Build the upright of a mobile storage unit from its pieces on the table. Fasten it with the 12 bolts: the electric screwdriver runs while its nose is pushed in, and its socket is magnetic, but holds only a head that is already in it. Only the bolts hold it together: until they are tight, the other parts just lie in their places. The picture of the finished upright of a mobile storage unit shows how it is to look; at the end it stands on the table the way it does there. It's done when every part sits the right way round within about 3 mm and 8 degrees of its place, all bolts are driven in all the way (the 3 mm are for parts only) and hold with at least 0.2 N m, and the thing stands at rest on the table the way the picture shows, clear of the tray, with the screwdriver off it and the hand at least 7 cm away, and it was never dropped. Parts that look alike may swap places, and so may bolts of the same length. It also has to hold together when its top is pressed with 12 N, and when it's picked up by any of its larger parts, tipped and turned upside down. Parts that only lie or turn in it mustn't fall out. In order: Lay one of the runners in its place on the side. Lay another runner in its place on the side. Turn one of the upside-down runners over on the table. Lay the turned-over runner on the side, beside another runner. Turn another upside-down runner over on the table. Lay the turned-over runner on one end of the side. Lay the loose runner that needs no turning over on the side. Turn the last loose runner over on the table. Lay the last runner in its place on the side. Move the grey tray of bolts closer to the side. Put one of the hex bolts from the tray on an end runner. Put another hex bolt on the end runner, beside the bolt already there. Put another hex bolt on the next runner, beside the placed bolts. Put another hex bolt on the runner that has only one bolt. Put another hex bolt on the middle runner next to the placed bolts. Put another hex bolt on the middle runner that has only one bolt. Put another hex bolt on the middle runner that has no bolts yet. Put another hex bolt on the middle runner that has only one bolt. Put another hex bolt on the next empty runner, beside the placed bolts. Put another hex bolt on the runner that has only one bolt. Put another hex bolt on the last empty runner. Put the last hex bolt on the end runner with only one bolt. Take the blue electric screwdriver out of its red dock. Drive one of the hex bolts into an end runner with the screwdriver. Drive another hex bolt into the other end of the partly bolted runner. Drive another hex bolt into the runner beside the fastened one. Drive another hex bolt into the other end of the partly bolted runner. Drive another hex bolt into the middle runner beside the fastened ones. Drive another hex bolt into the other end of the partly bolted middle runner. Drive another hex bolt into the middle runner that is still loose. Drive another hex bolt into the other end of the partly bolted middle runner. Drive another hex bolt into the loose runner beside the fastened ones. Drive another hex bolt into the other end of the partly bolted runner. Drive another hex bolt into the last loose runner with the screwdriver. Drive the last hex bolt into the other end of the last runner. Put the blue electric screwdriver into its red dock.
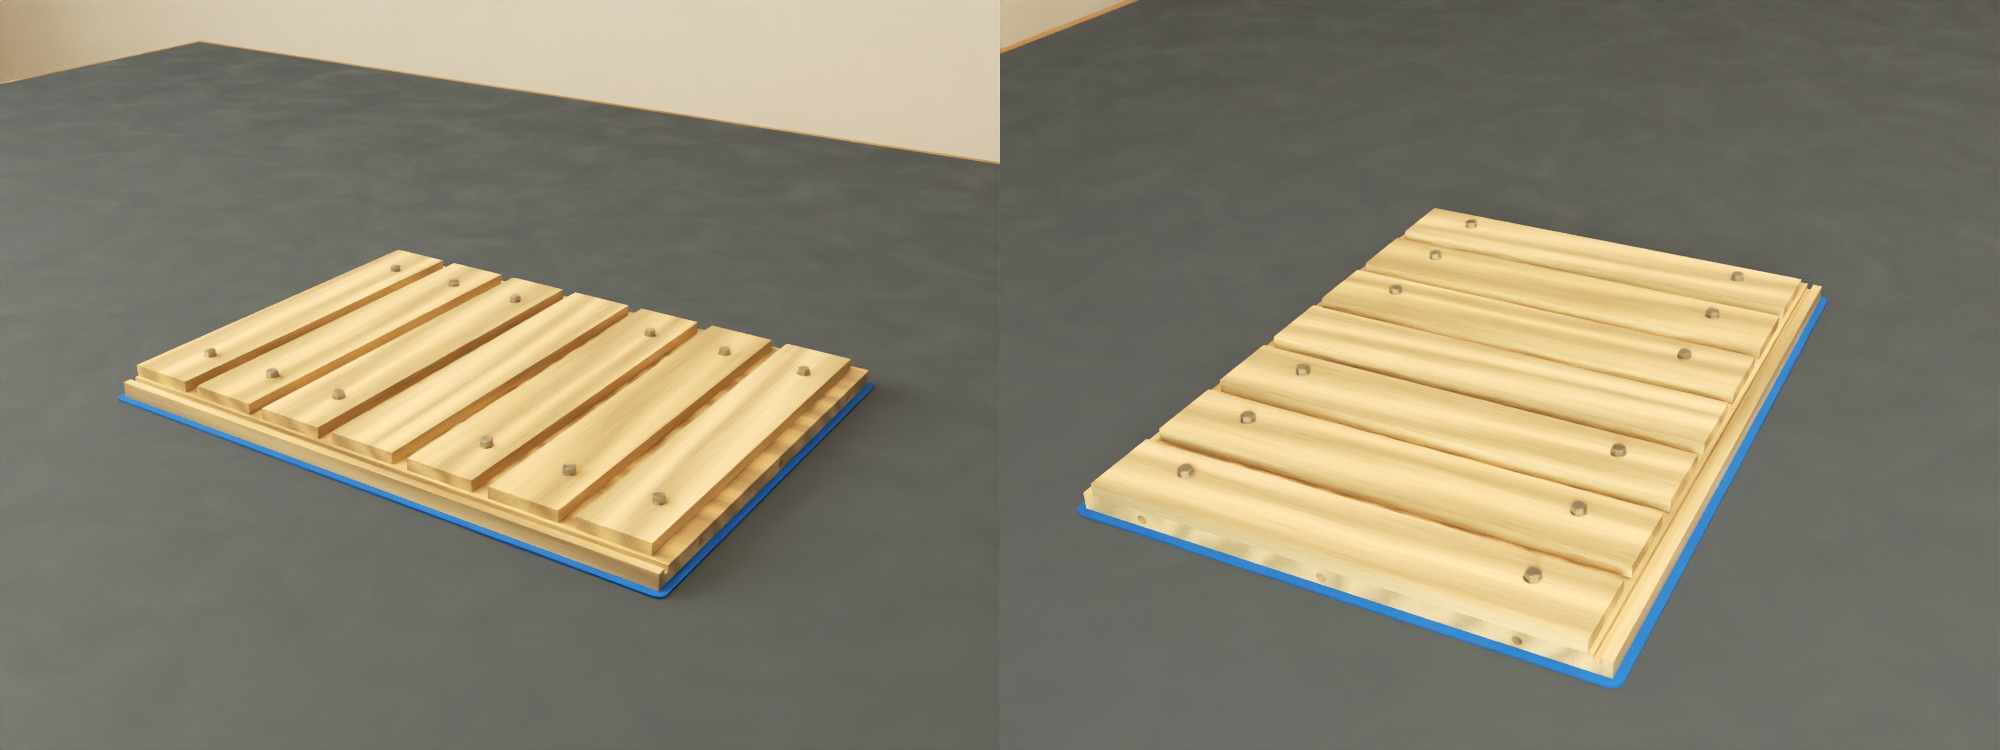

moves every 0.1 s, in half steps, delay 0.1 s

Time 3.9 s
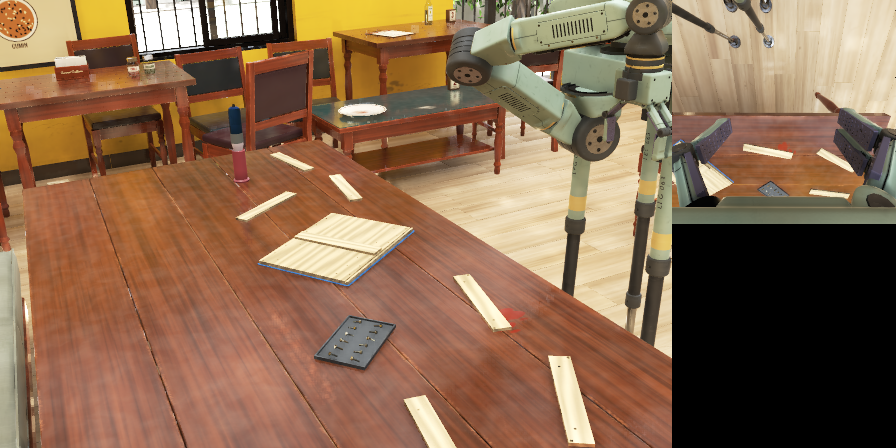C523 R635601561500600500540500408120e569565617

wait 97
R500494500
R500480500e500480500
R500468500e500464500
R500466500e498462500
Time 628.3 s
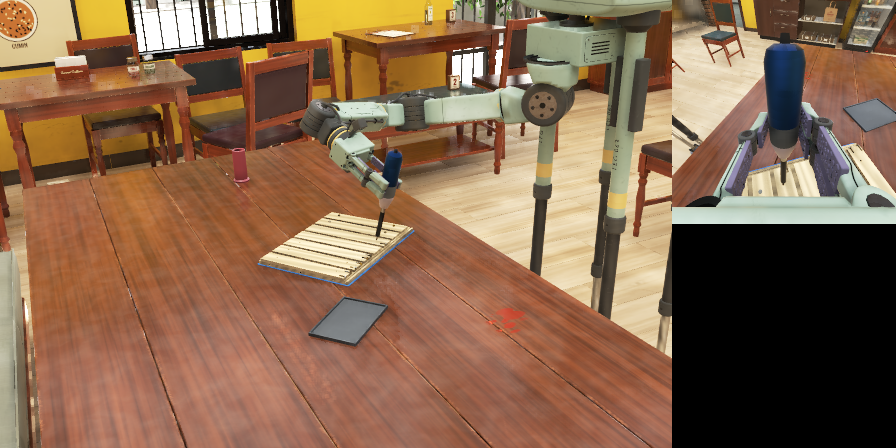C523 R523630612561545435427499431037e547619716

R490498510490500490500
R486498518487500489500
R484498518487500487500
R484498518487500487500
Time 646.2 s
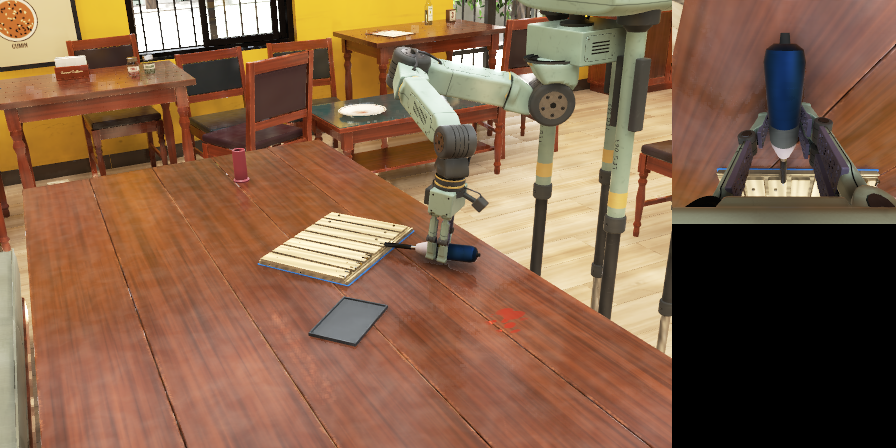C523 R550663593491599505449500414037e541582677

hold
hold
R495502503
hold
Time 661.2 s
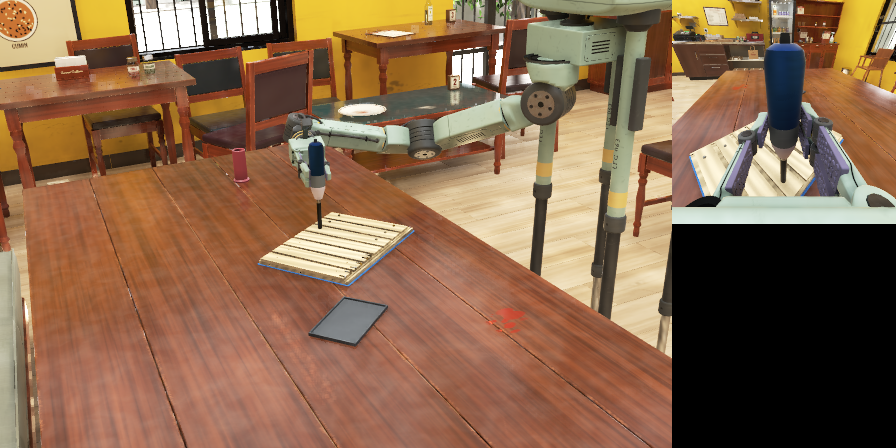C523 R483633640522519404403499477037e556639721

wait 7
R500506500
R500502500
R500498500
R500488498
R503478493504498499500
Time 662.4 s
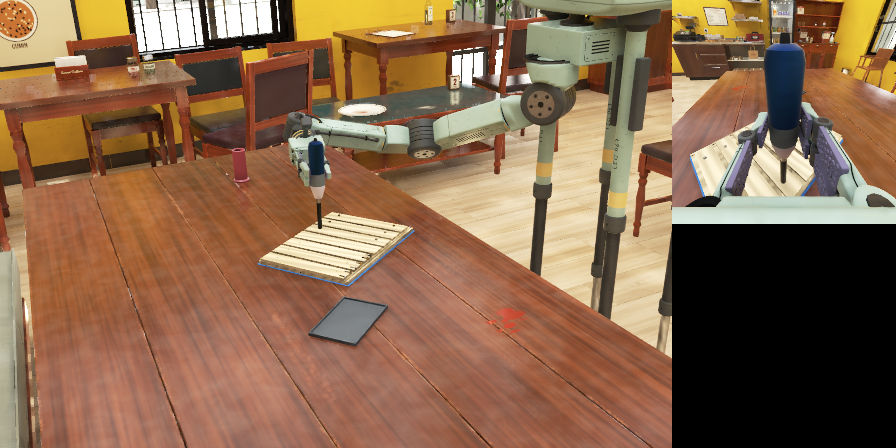C523 R483632640522520405403499477037e555638721

R510468481509496502500
R519470465513492505500
R528480444520486508500
R535488430527484510500
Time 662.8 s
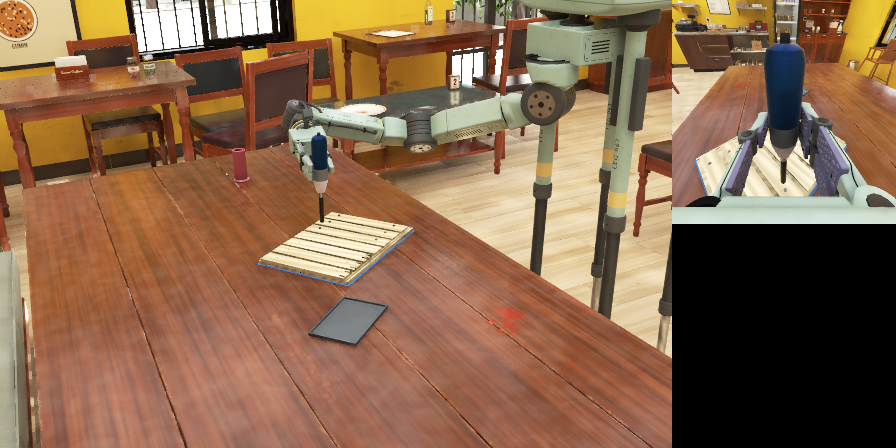C523 R487627632527531409404499471037e552632720

R543496420531482511500
R547504420534480513500
R555512418534480515500
R560516421535480517500
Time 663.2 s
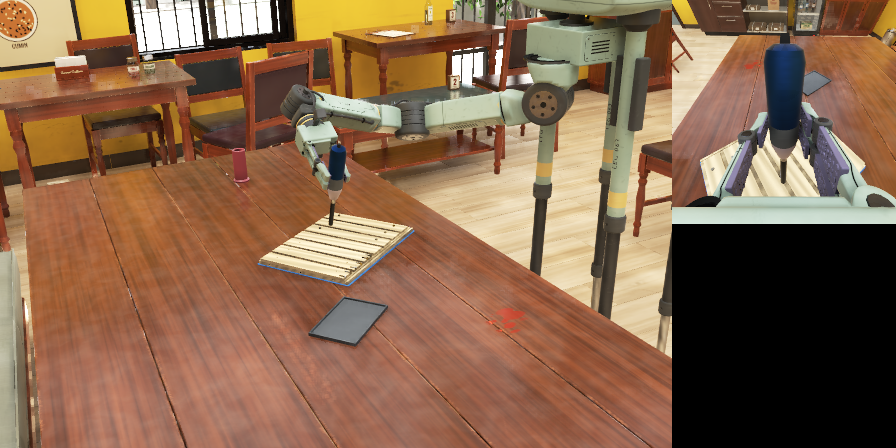C523 R498628614535556425410499457037e545621712

R561518427533480517500
R563520426531480520500
R564522428532480522500
R566522430532480522500
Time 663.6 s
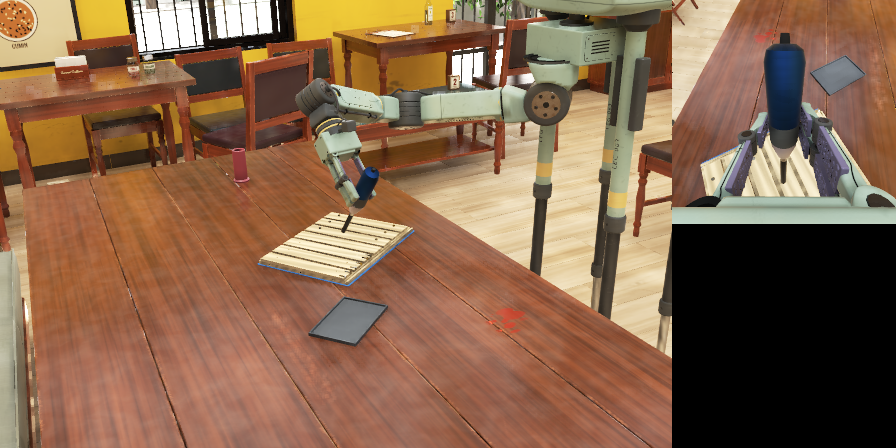C523 R511633598535577447418499443037e541611701

R567526434530480524500
R571530435530478526500
R570530439529478526500
R571532443529478528500
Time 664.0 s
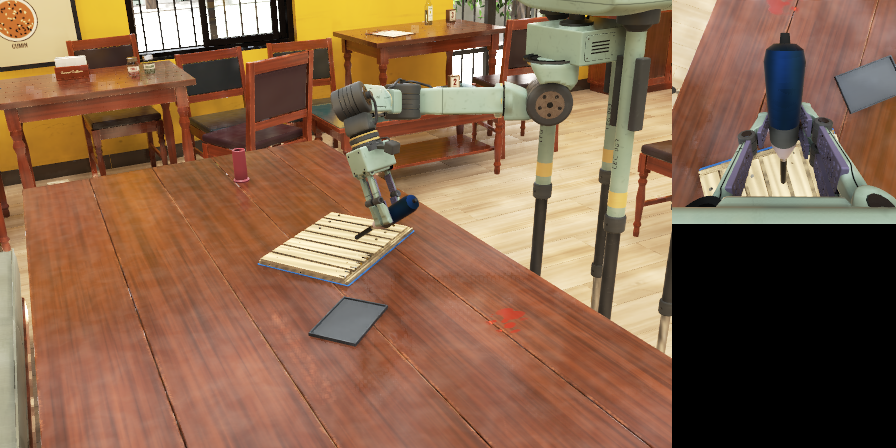C523 R527640583525593473428499430037e538601684

R567538452527478531500
R563544459526478531500
R553552472524480532500
R544554484521482528500
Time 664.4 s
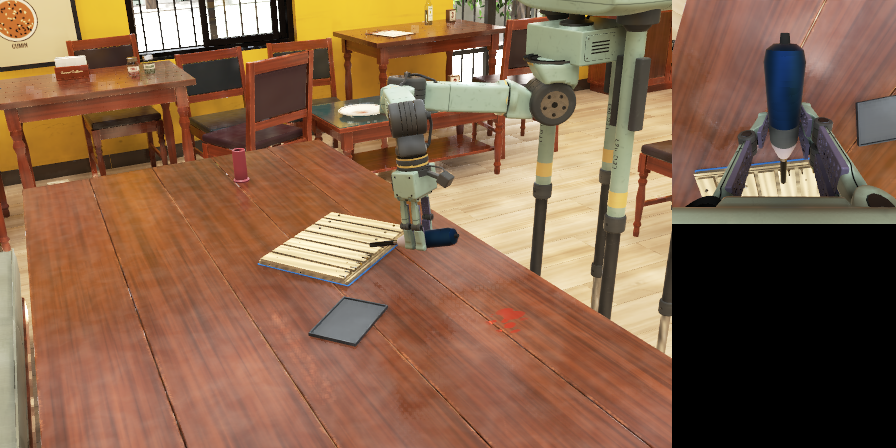C523 R539649575507599493439499420037e539596671

R531550493517484523500
R515538501512490516500
R507524503506496509500
R502510502
